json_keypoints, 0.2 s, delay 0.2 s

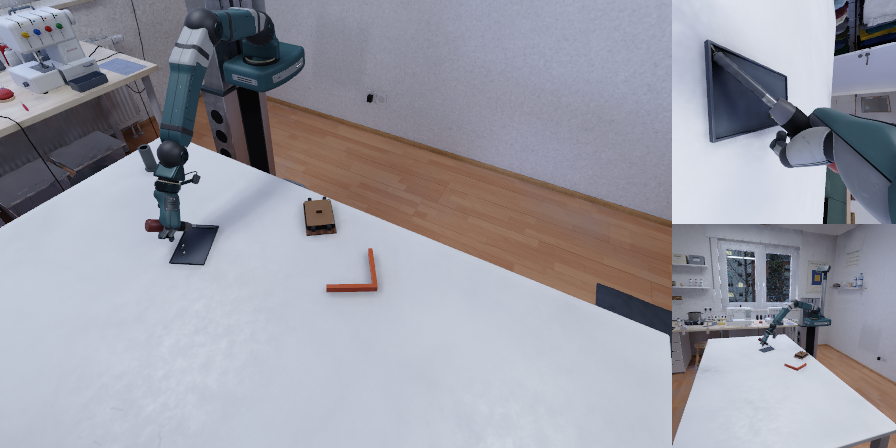R 203 -720 30, -41 -37 -83, 79 -60 -13, 0, tips 35 65 102, 20 40 65, 5 40 64. Base. Camera 942 -1101 780, -31 63 -71, 89 46 2
{"arm": {"points": [252.8, -675.6, 129.6, 195.3, -713.8, 30.9, 211.2, -725.8, 28.4], "thumb": [34.7, 64.9, 102.4], "index": [20.1, 39.8, 64.6], "middle": [5.4, 40.1, 63.6]}, "base": [0.0, 0.0, 0.000]}

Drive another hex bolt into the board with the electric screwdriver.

{"arm": {"points": [271.7, -682.3, 130.3, 211.2, -722.9, 34.3, 228.0, -733.0, 30.2], "thumb": [34.2, 65.6, 102.0], "index": [21.4, 48.8, 58.5], "middle": [5.4, 44.8, 59.8]}, "base": [0.1, 0.0, 0.000]}
